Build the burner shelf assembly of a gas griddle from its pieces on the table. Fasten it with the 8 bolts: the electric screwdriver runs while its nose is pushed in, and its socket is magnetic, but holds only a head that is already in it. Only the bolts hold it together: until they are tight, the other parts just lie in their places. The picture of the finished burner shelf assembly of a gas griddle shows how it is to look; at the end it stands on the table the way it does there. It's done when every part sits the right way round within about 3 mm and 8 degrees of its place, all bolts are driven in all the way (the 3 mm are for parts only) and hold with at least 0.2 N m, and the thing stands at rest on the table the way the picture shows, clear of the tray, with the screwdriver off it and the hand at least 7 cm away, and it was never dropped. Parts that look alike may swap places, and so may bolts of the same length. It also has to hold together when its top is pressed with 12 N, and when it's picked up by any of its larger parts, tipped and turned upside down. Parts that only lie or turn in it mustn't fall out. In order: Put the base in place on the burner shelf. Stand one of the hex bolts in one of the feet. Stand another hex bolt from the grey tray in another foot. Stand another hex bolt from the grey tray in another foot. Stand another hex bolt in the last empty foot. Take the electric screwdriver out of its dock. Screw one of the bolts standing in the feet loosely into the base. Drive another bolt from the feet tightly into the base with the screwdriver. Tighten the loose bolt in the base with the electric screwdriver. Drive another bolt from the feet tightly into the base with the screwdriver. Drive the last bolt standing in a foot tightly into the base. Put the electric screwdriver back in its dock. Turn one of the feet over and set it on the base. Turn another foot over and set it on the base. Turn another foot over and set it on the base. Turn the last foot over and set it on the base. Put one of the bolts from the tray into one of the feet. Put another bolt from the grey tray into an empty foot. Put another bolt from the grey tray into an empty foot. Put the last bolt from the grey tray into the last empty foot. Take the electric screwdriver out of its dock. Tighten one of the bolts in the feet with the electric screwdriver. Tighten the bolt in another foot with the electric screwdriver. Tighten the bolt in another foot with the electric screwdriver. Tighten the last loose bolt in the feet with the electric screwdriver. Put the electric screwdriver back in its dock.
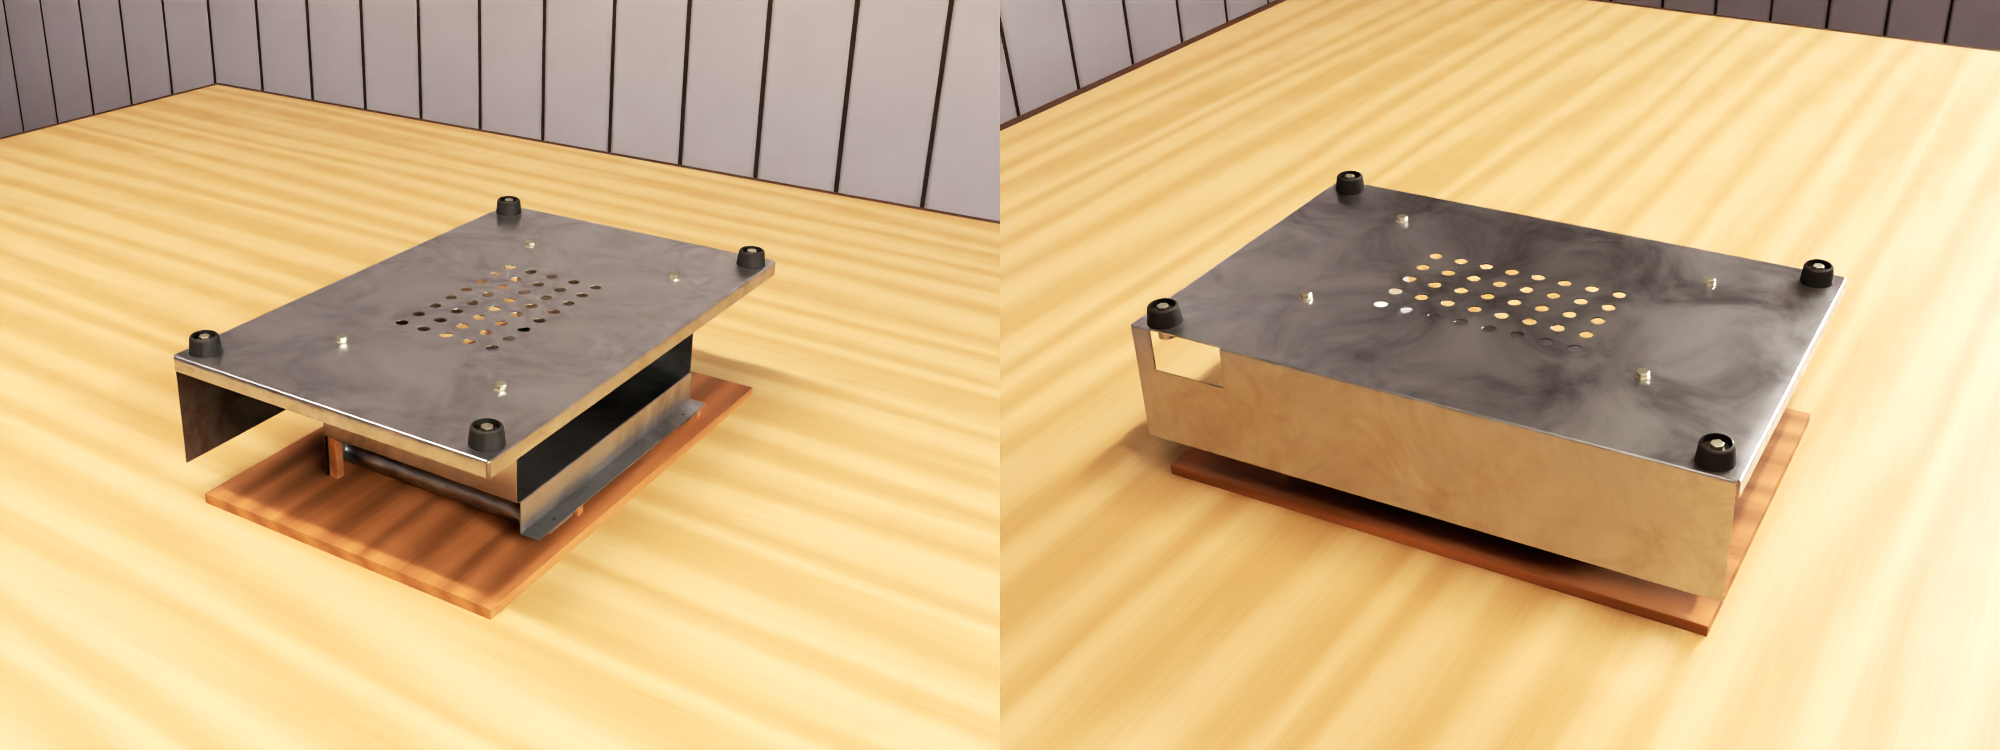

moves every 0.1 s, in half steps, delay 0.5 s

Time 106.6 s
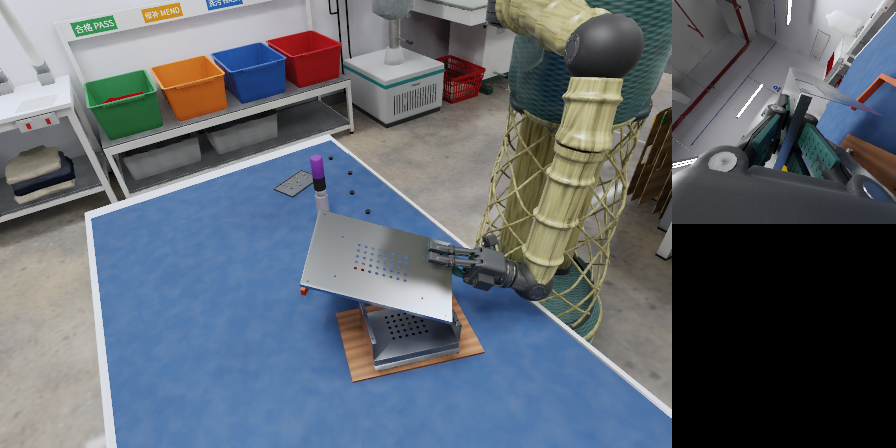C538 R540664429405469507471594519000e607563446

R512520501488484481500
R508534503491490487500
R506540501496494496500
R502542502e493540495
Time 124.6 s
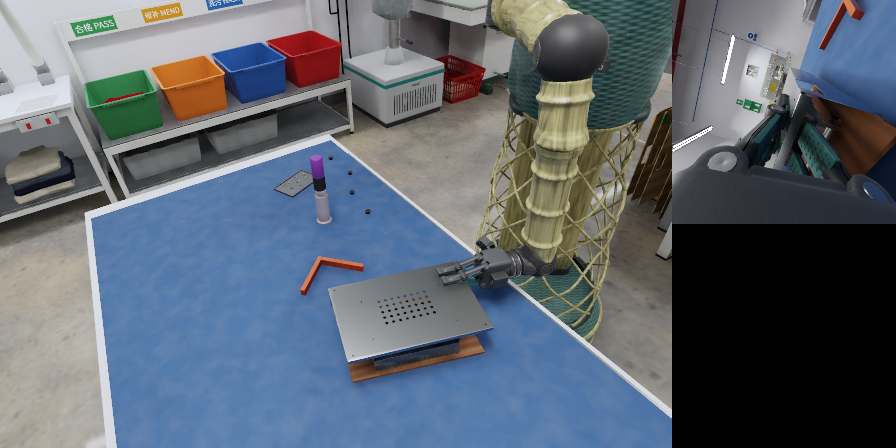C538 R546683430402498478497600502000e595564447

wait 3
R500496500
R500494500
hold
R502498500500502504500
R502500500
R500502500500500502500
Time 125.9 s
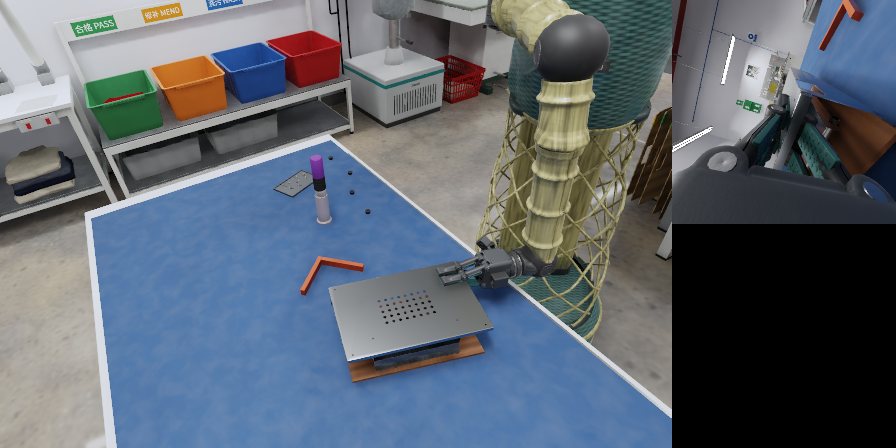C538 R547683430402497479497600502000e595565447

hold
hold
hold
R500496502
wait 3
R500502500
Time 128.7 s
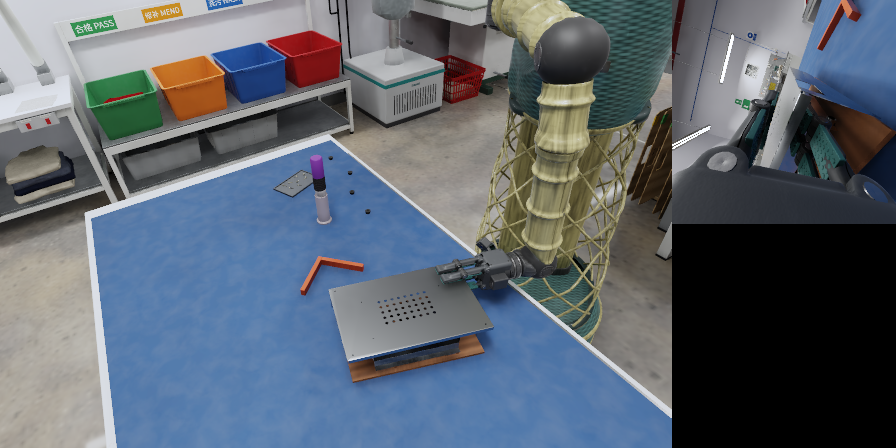C538 R547685431402498478497600504026e596566447

R506498501e496500500
R514500503
R527500505
R539500508
R553500511e524504498
R562500514
R560484514
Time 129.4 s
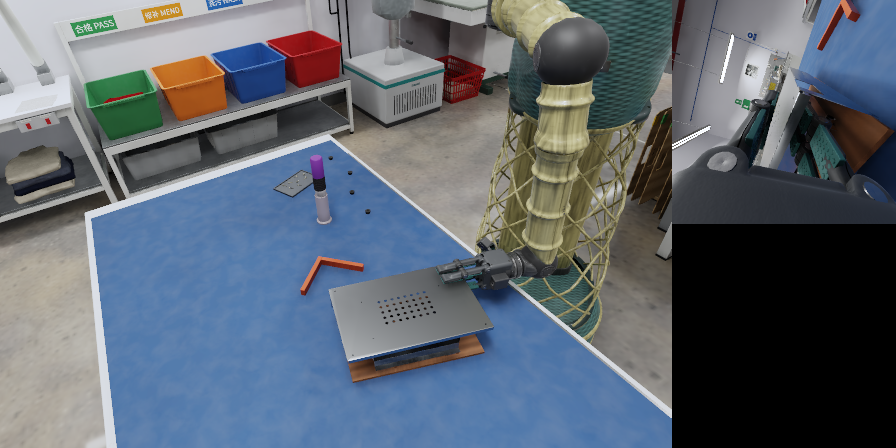C538 R547684431402498478497600503026e595566447

R553458511e526464499
R535440507
R515434505
R504440504e501442510
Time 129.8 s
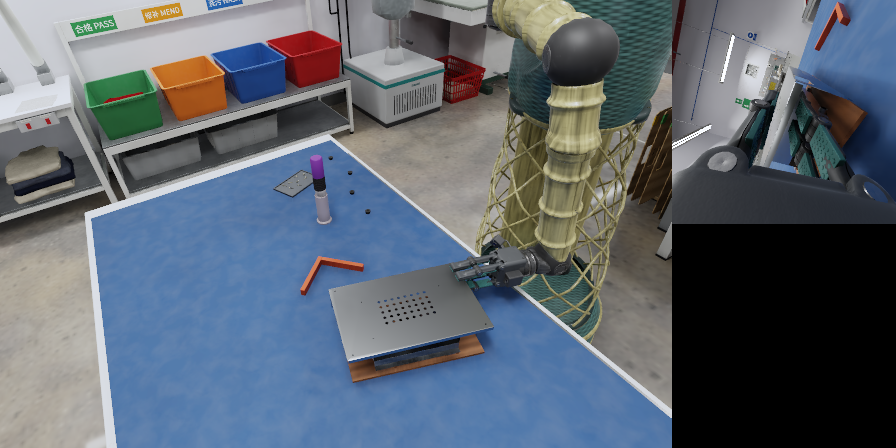C538 R557685433402498478497600504026e599566446

R500442498
R500452498
R502458500e499462506
R502474502
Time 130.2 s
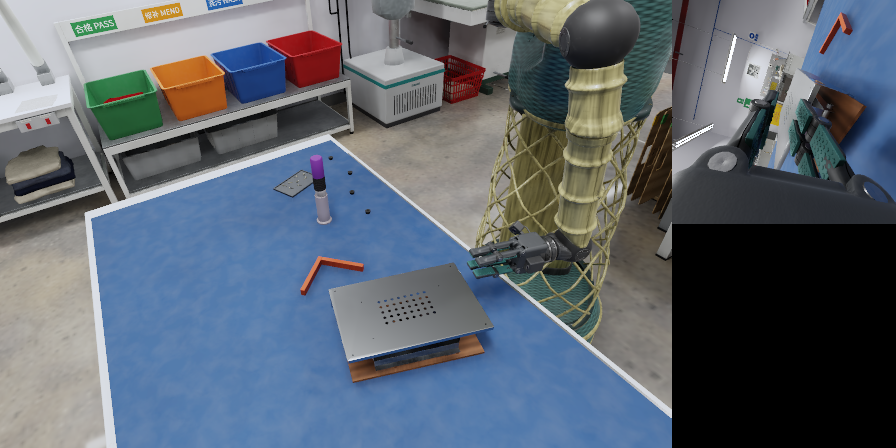C538 R567675435402498478497600504026e605559446

hold
hold
hold
hold
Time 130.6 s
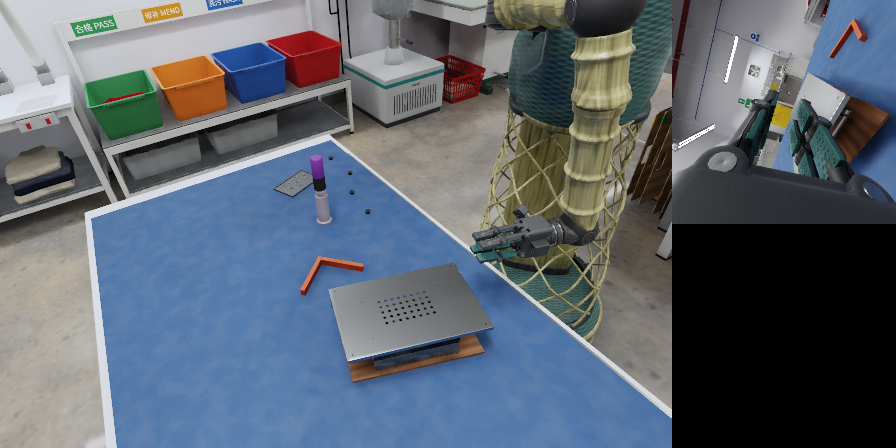C538 R567664435402498478497600504026e606547449

hold
hold
hold
hold
hold
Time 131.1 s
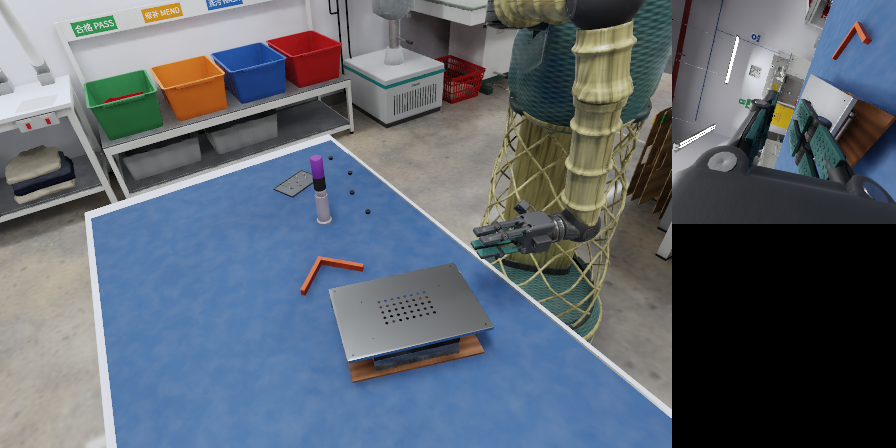C538 R567661435402498478497600504026e605544449

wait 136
R500498500
R500484500
R500468500
R502450500e499452514
R502436500
R500428500e498432522
R500428502
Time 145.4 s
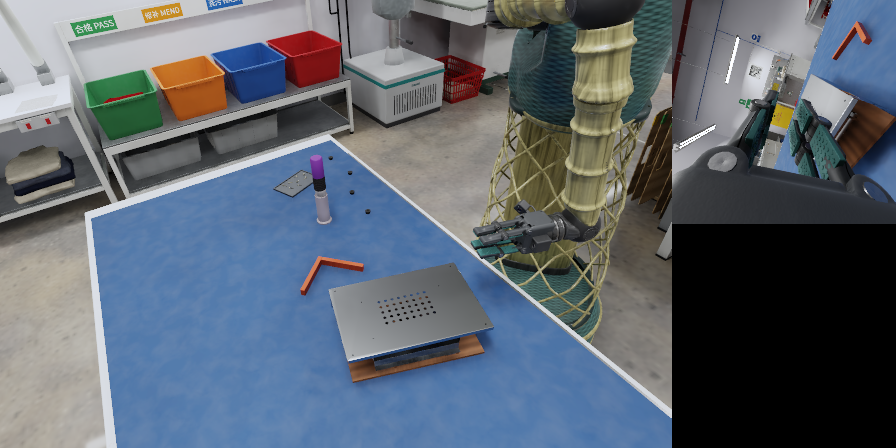C538 R567661435402498478497600504026e605544449

R500438502
R500448500e498452520
R500470498
hold
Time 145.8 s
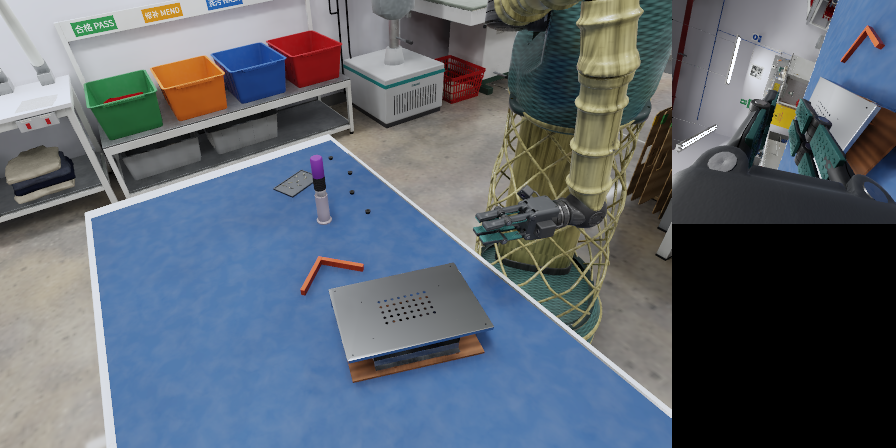C538 R567649435402498478497600504026e606534452

R500500500
hold
hold
hold
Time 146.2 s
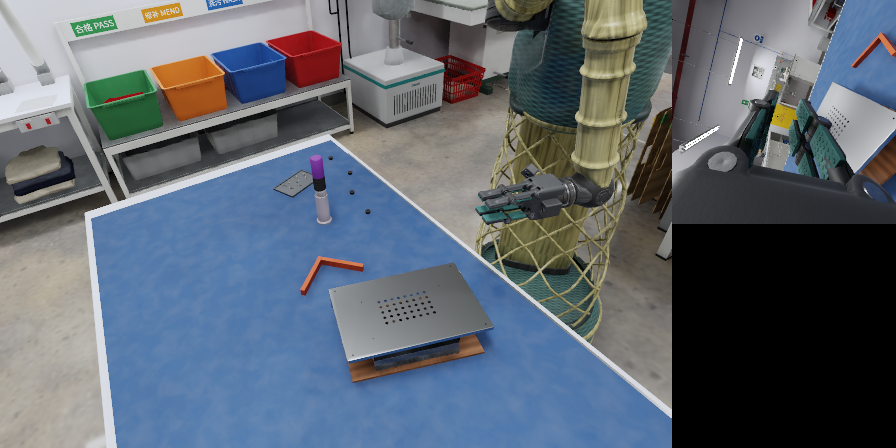C538 R567636435402498478497600504026e606520457

B500500502
R509500493500498500500 B500500513
R530500479500494500500 B500500529
R553498465500490500500e532504499 B500500542
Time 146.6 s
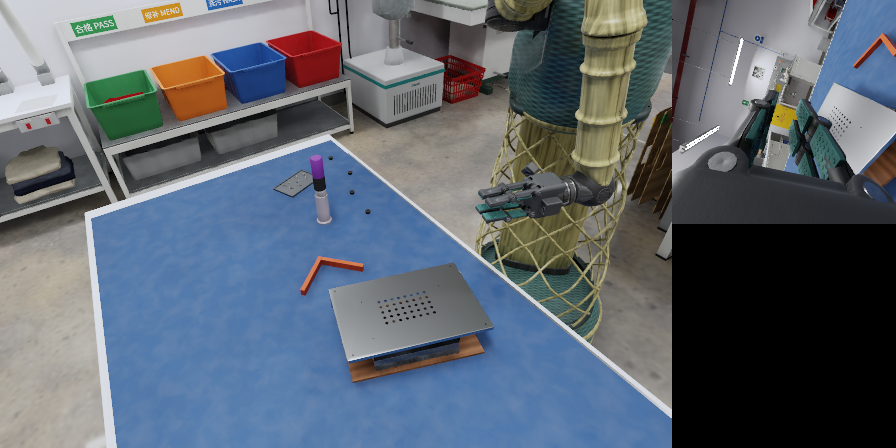C538 R567636435402498478497600504026e605519457

R555498466500490500500 B500500543
R529500485 B500500533
R485500510500502500500 B501500516
R450500525500508500500e470498497 B507500504
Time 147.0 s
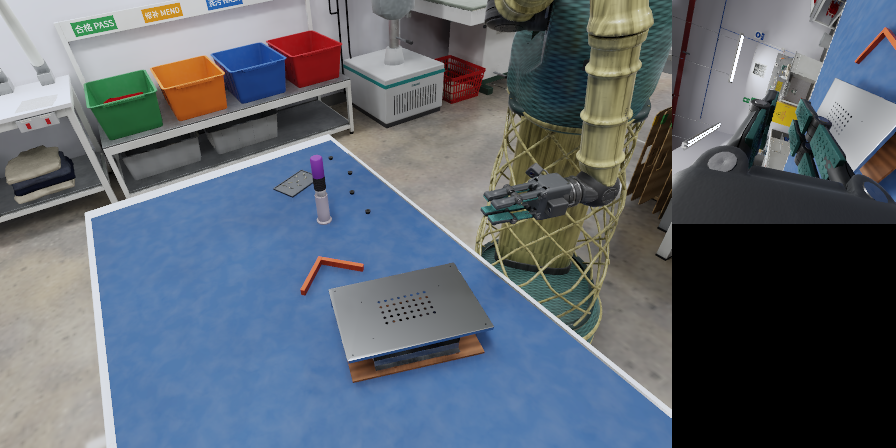C538 R572636431403498475497600503026e608519456

R444500526500508500500 B519500500
R461504514500506500500 B532500500
R480504504 B543500500
R492502501500504500500 B550500500
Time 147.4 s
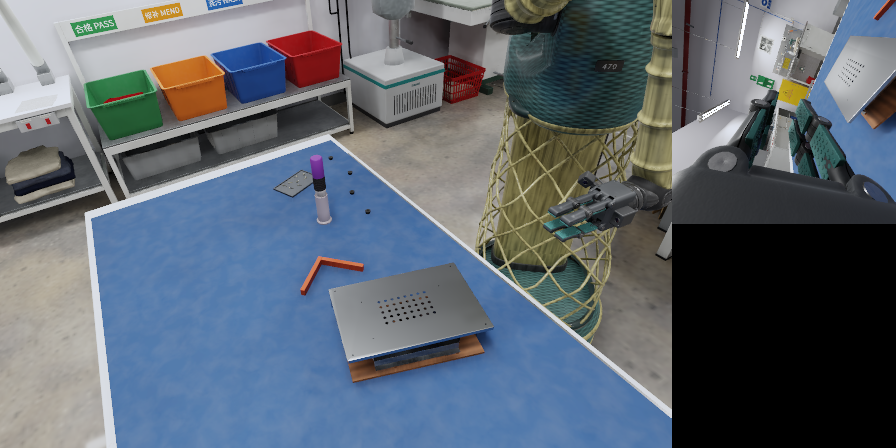C538 R596636418408498460496600503026e628519450

R496500502500502500500 B554500499
B555500499
B552500500
B544500500
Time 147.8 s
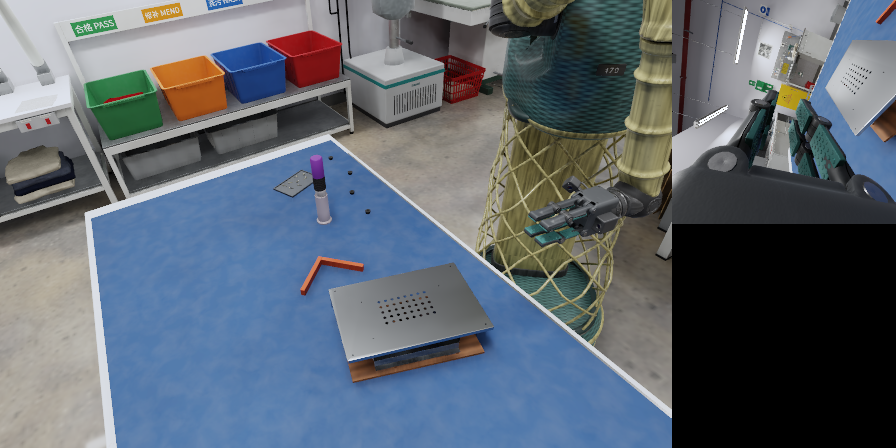C538 R585636412407498464497600503026e621519442

B534500500
B522500500
hold
R498496504 B501500495
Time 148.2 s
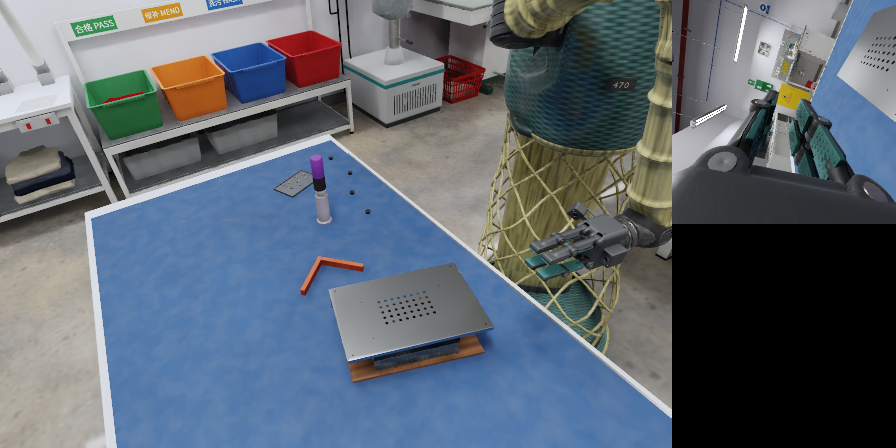C538 R579636390406498465497600503026e615519420

R489496511500502500500e486500499 B499500487
R473500515500506500500 B499500479
R464502518500506500500 B500500471
R464500522500506500500 B500500463
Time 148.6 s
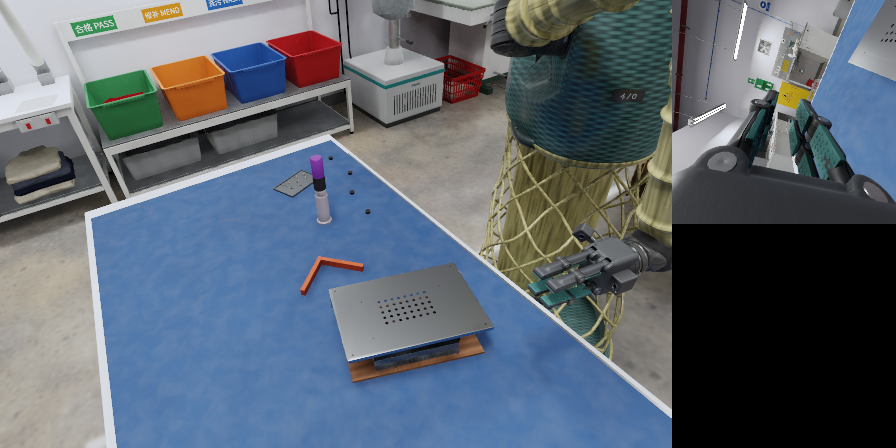C538 R576637377406498465497600503026e612519405

R467498527500508500500e472498501 B499500455
R469498529500508500500 B499500448
R469500527500506500500 B500500442
R472502523500506500500 B500500437
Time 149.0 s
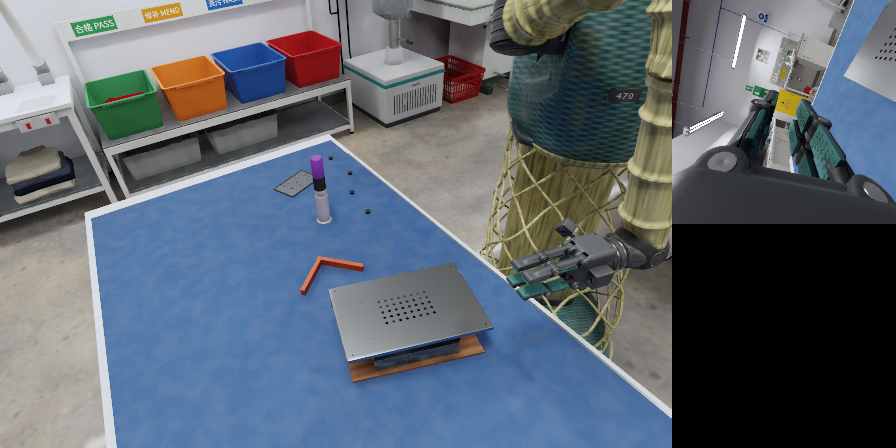C538 R562636385404498474497600503026e601519408

R480500522500506500500e478500504 B500500432
R484498524500506500500 B500500428
R484498524 B500500424
R488500519500504500500 B500500421
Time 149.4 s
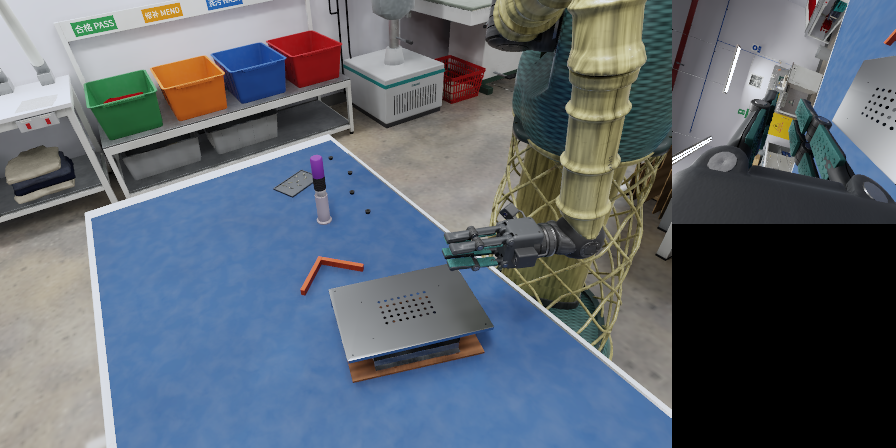C538 R535636408400498494498600504026e579518419

R494498517 B500500418
R495498515500502500500 B500500418
R497500510500502500500 B500500418
B500500418
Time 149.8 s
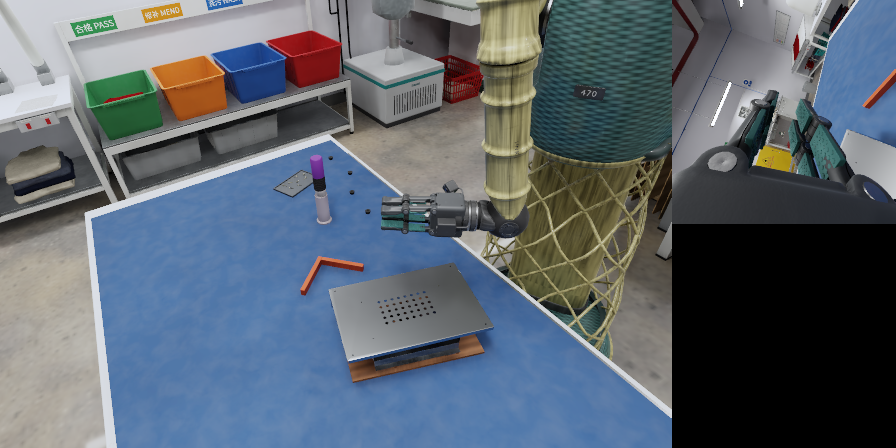C538 R512636438401498516498600504026e559518435

B500500419
R504498496 B500500422
R503498490500498500500 B500500425
R502498484e500500498 B500500428
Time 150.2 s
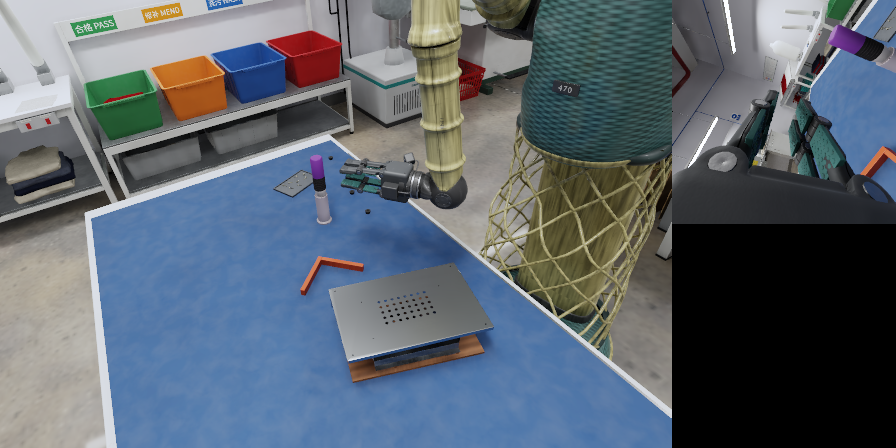C538 R494636481409498542500600505026e539518463

R500500482500498500500 B500500433
R500500478500496500500 B500500438
R499500474500494500500 B500500444
R497498470 B500500451
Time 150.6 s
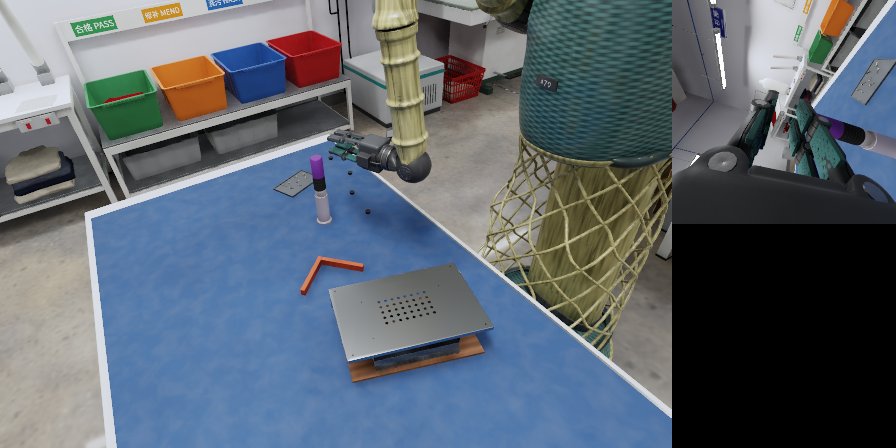C538 R488636522422498563501600505026e527518494

R497498466500496500500 B500500458
R494500464500494500500e507502485 B500500465
R492500461500492500500 B500500473
R492500461500492500500 B500500481
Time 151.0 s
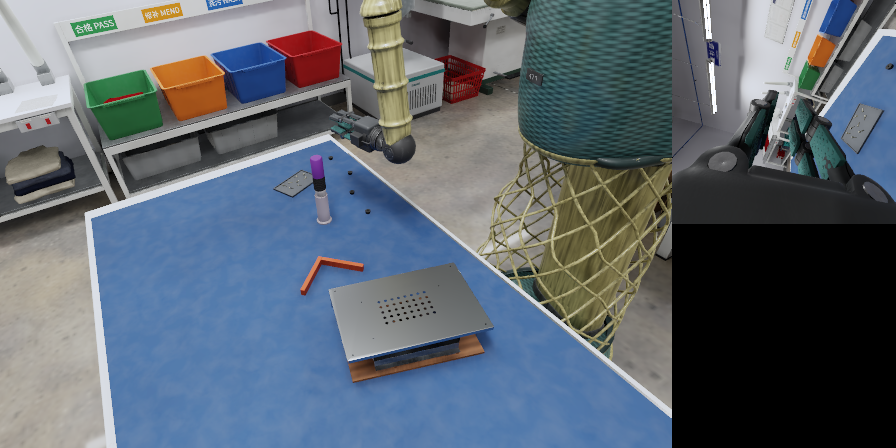C538 R489636552434498575502600504026e523518521

R492500457500492500500e508502481 B500500489
R492500457500494500500
R492500461500494500500
R495498472500494500500
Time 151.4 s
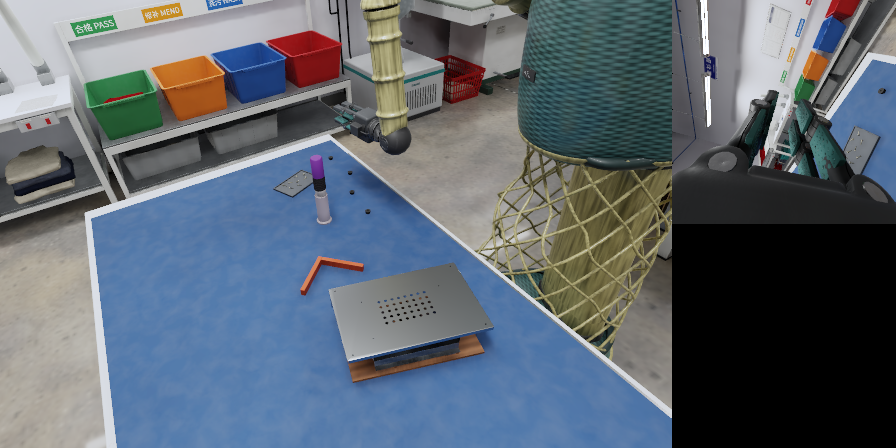C538 R492636565441498580502600504026e525518535

R498498482
hold
hold
hold
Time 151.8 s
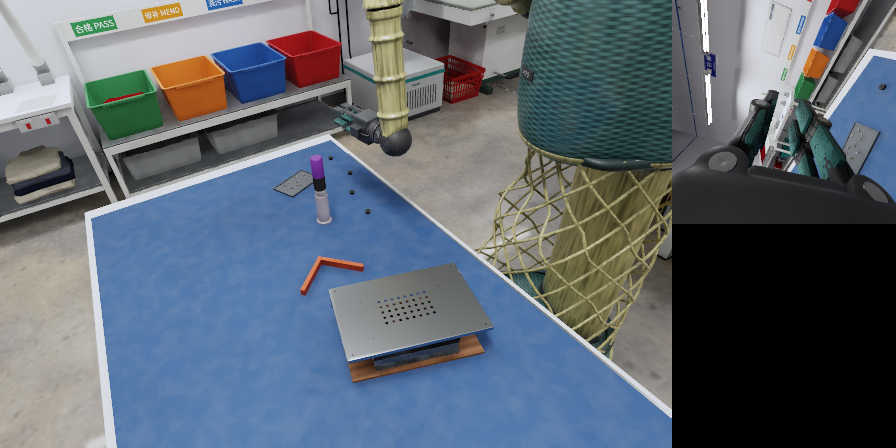C538 R491636561439498579502600504026e527519536

hold
hold
hold
hold
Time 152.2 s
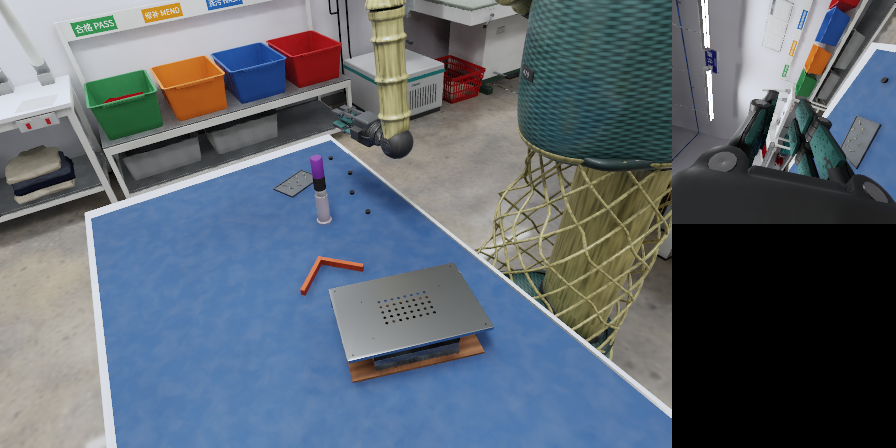C538 R491636557437498578502600504026e528519533

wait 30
R492500503498500500500
R475504511496502500500
R456508520486508499540
R442512526470520501540e478484581
R436514526456528502540
R438518526450532503540
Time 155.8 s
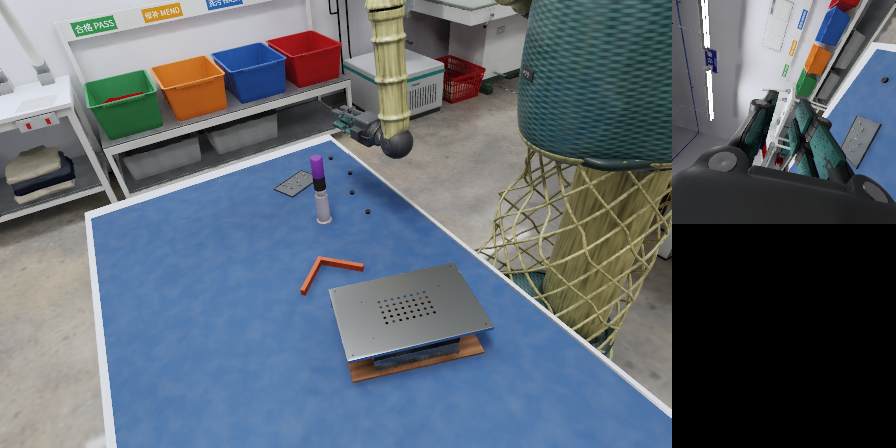C538 R490636558437499578502600503026e528519533

R444518524448534503531e478490621
R446522521448536505500
R446528525448538505500
R446536525446540505500e481522618
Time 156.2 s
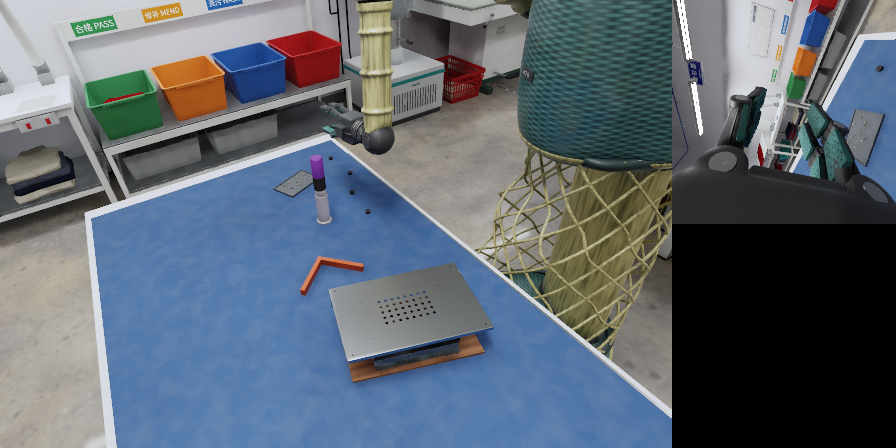C538 R480638562446511583500599488069e525517542

R450542523446538507500
R452548525446536507500e487538618
R456552522446534505500
R460554522444530503500e500548623
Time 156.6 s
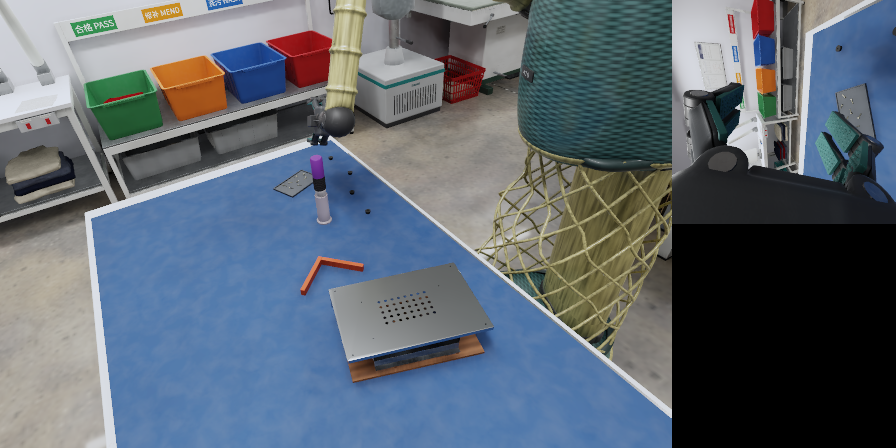C538 R467643567468542585488587452100e521515567

R464554522444524503500
R466554523444520501500e513558629
R468554521442516500500
R468560521441512498500
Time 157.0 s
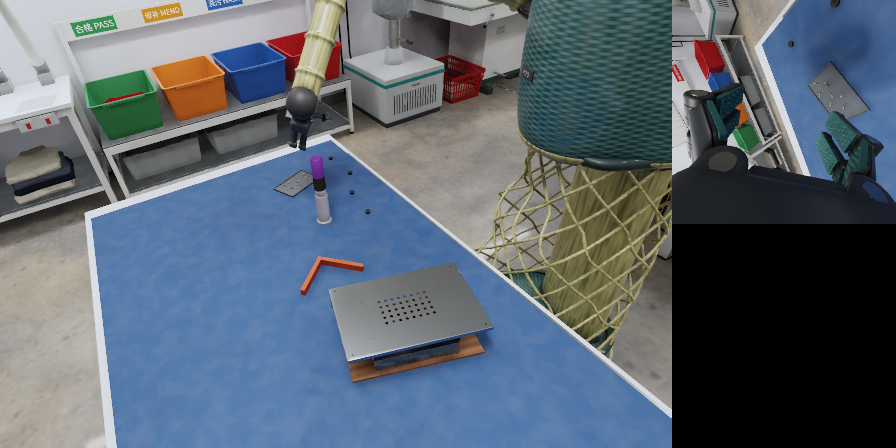C538 R456653572488572568467562429100e517522591

R468566521447508497500
R470570519462504500500e511586567
R479570512478500500500
R492562503
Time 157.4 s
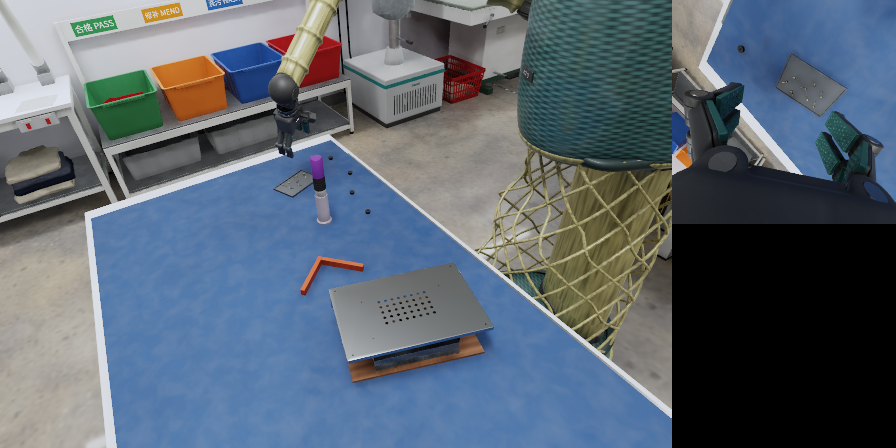C538 R448664577497594535452529418100e518533617

R500544496e494532499
R504520496
hold
hold
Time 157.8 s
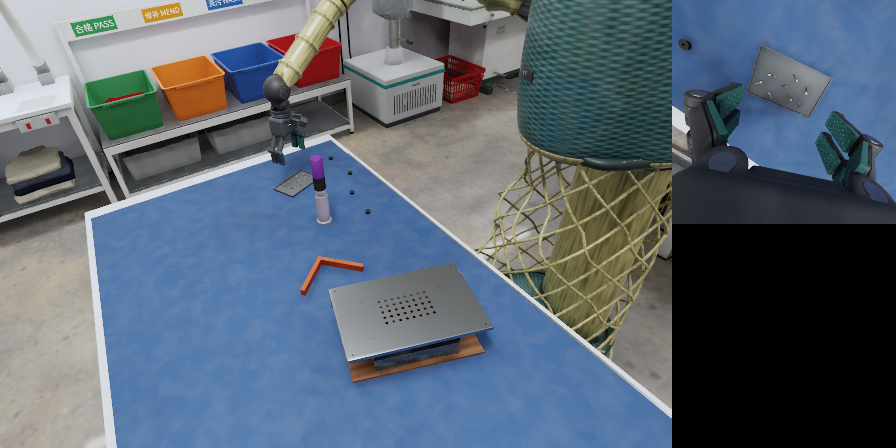C538 R441679582500600502447502415100e521550637

hold
hold
hold
hold
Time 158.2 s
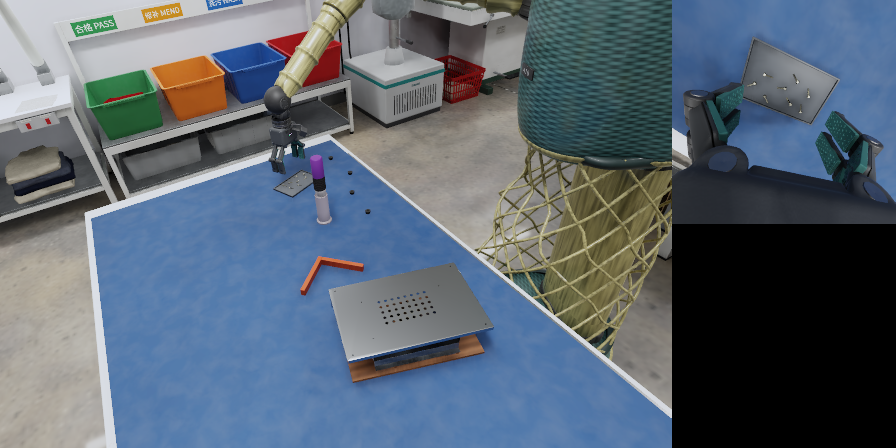C538 R440686582500600500447500415100e520558638

hold
R500500498
hold
hold
hold
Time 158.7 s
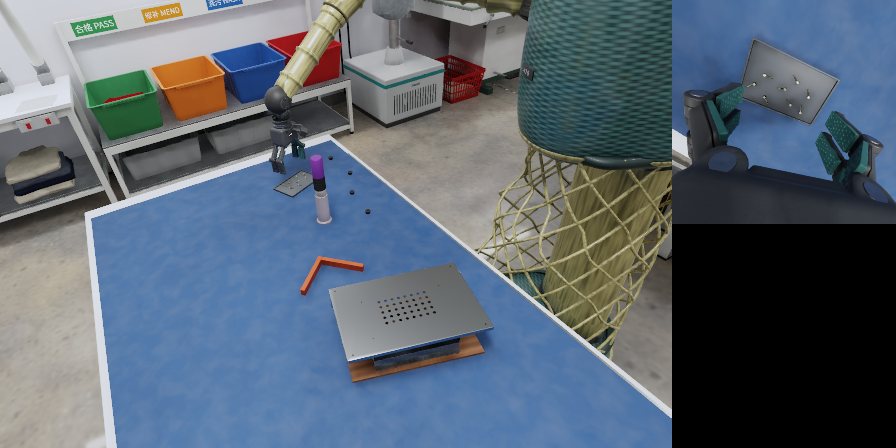C538 R440686582500600500447500415100e520558638

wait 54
R512496501500490500500
R529490505500476500460
R539488510500454498460
R542488516502434496460e519496534
R542494518501420494460
R542502520501414492467e519508534
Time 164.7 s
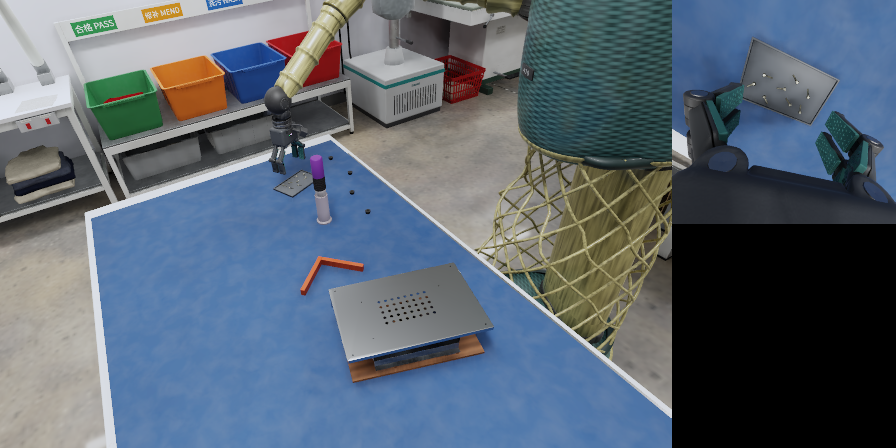C538 R441686582500600500448500414100e521558638

R534512519499416492500
R524524516499420494500e508524517
R513538511499440494500
R507550507500464496500
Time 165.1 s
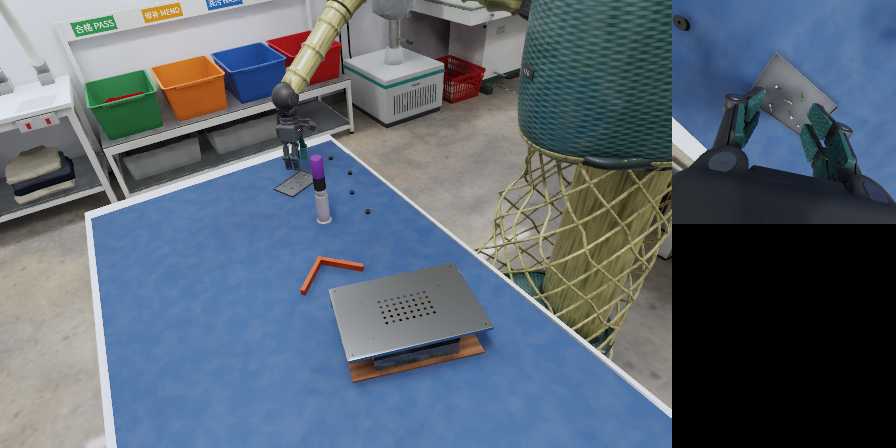C538 R448684584501600501478501402059e524556644

R502546504500484498500
R502534500
R502518500
hold
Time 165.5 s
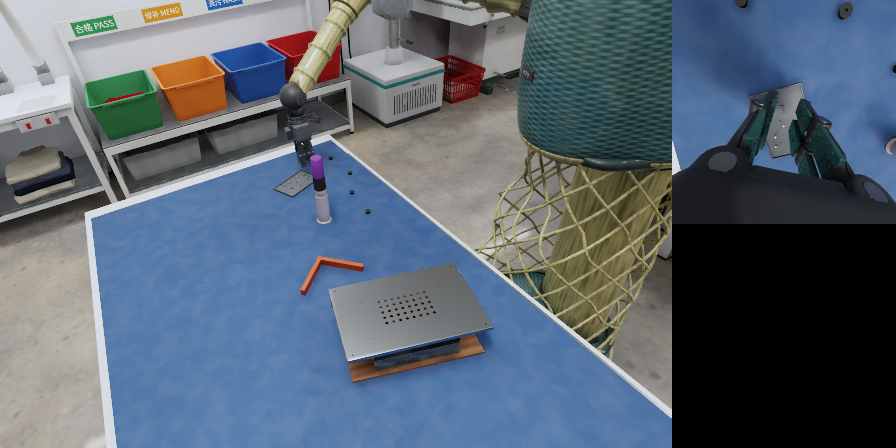C538 R455687588505600502541500409026e527559649

R500498500500500502500
hold
hold
hold
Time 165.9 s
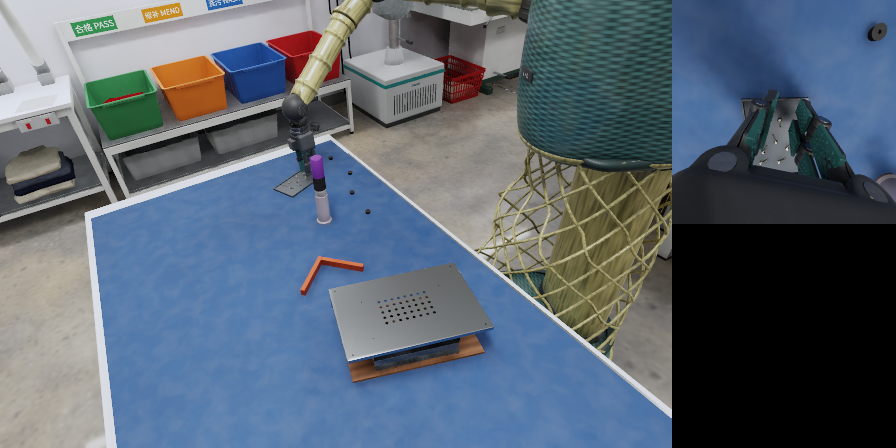C538 R456697589507600503555499417026e525564648

hold
R500500498
Re488474477
R502500498e480450456
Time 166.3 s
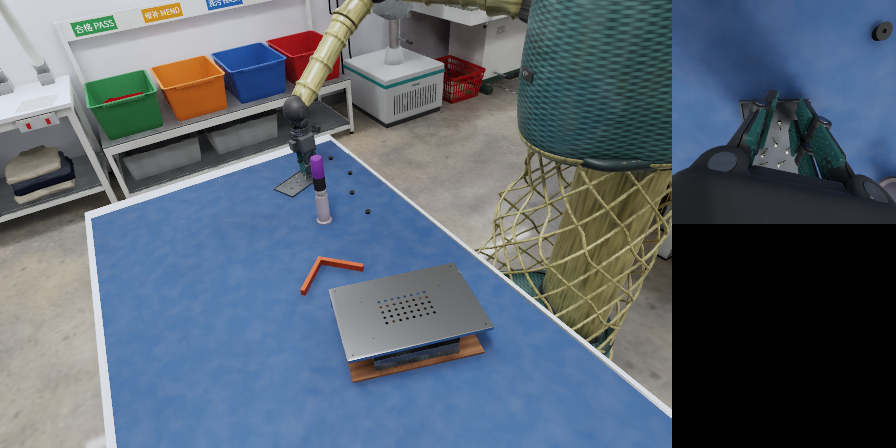C538 R456697589506600503555499417026e525565648

Re478444444
Re480450442
Re480448442
Re480454438
Re482460435
Re484464435
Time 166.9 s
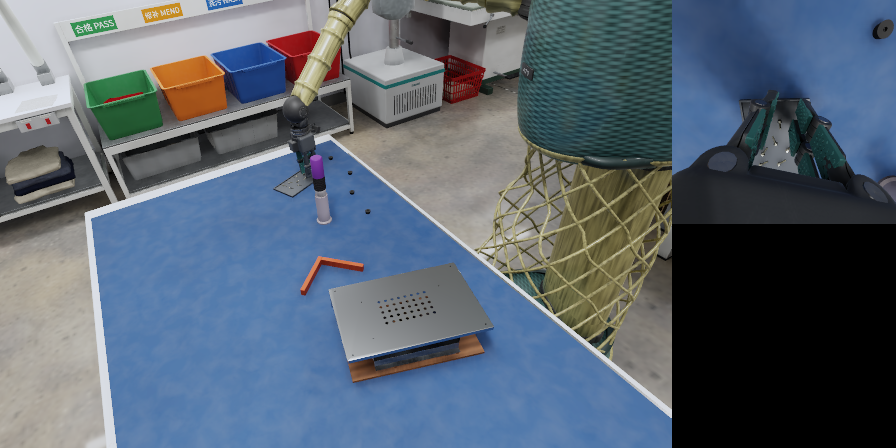C538 R456698589506600503555499417026e523559643

Re486466435
Re488472437
Re490476437
Re490478439
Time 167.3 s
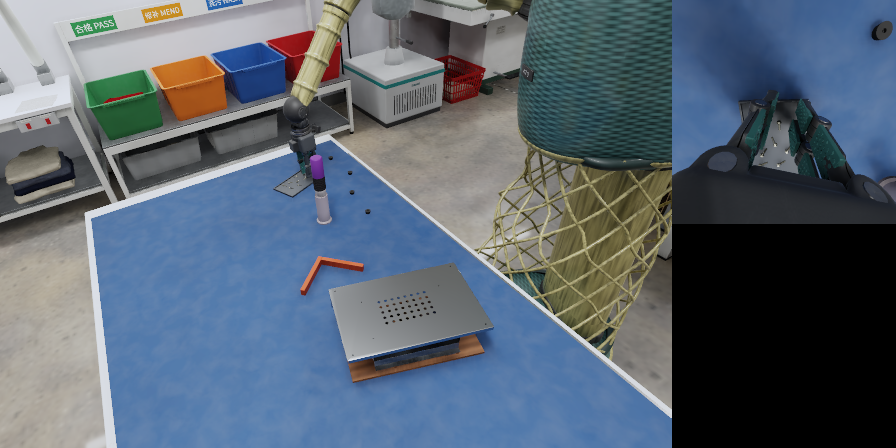C538 R456698589506600503555499417026e519548630

R500498500e490482441
Re493486448
hold
hold
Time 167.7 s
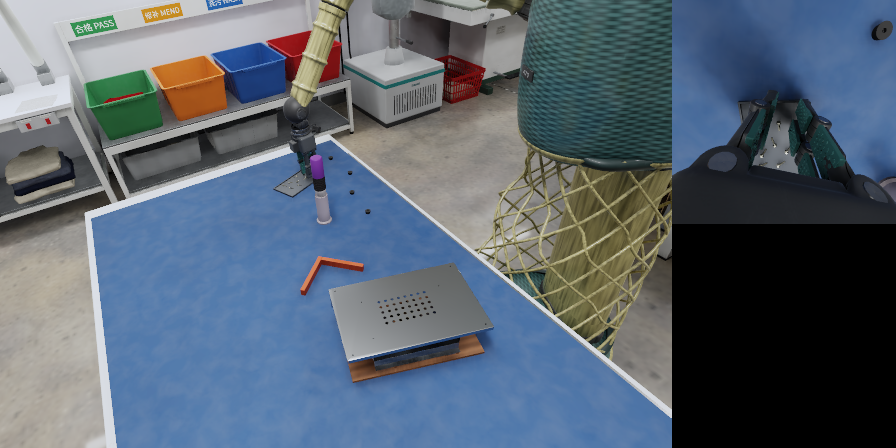C538 R456698589506600503555499417026e515541616

hold
hold
hold
hold
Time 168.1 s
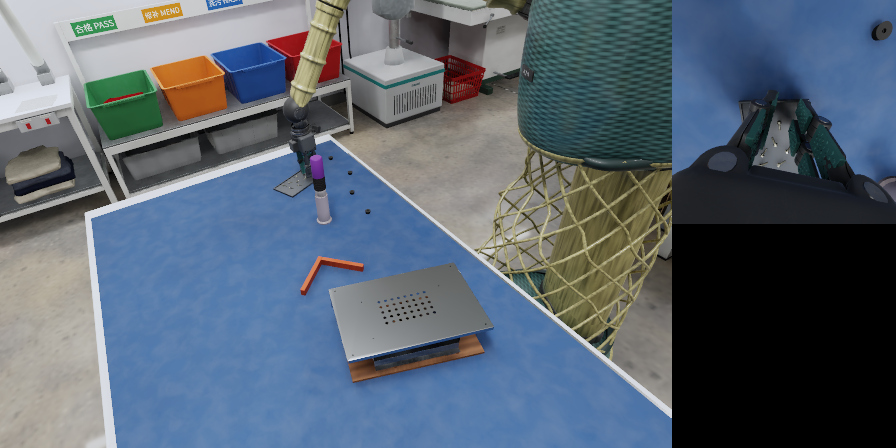C538 R456697589506600503555499417026e514537604

hold
hold
Re498498484
Re498496476
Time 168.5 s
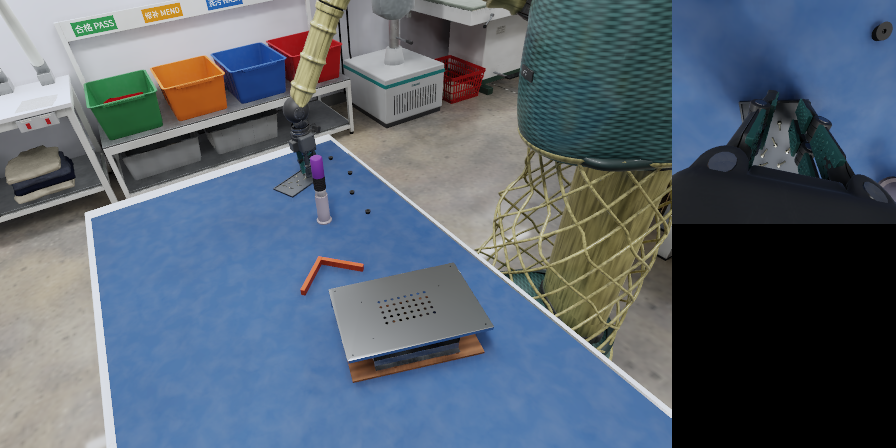C538 R456697589506600503555499417026e513537603

hold
hold
hold
hold
hold
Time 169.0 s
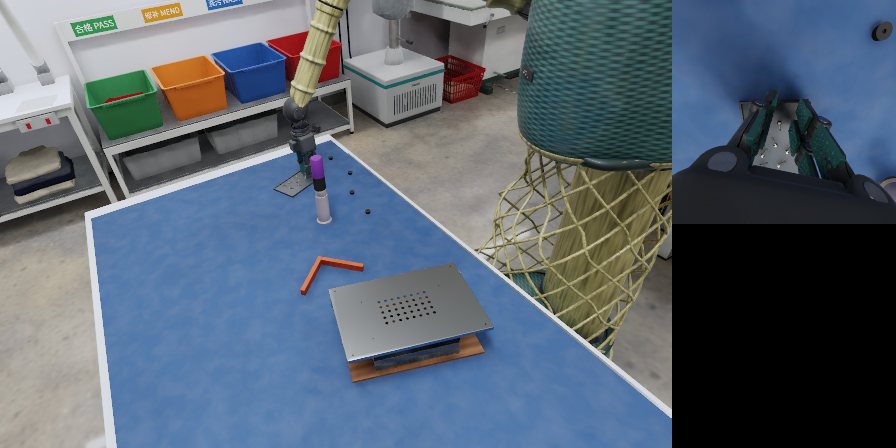C538 R456698589506600503555499417026e513537602

hold
hold
hold
hold
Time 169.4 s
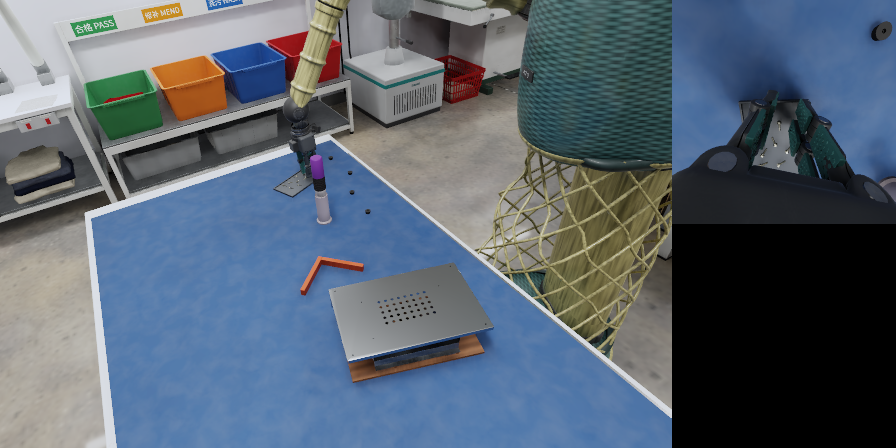C538 R456697589506600503555499417026e513537600

hold
hold
hold
hold
hold
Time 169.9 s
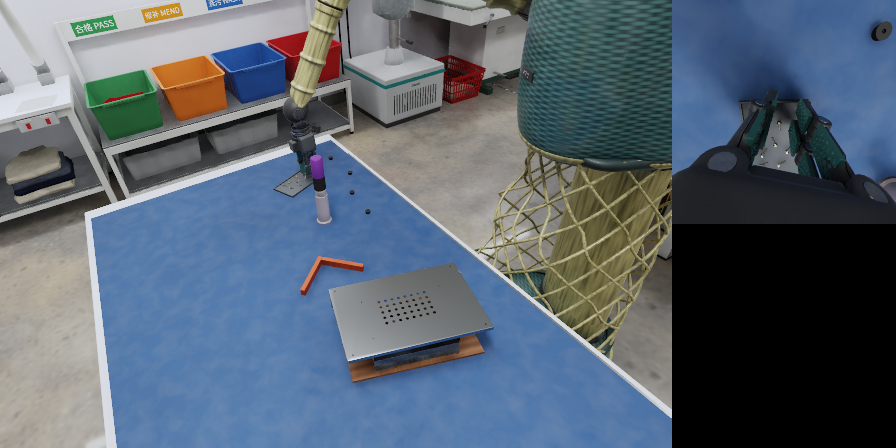C538 R456697589506600503555499417026e513537600

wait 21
R500500500500500500474
R500500500500502500500
R498500498502504500500
R498502498
R500504500
R500504500
R500504500
R502506500
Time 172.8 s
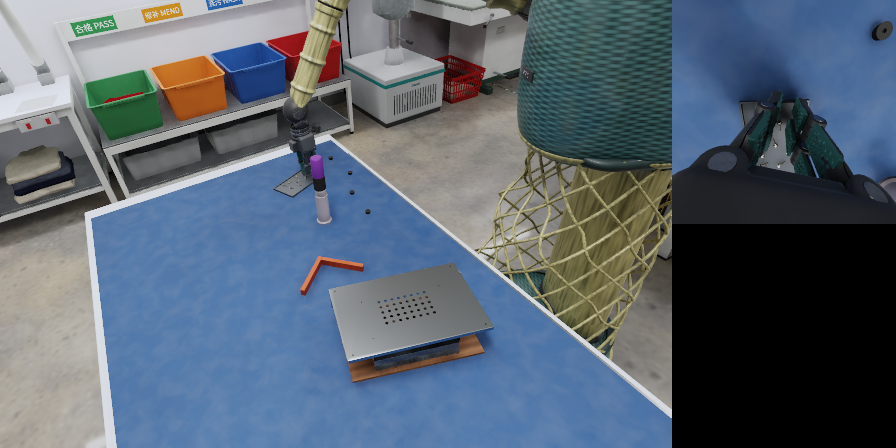C538 R456698589506600503554499416000e513537600

R502506500
R500506500
R500506500
R500500500
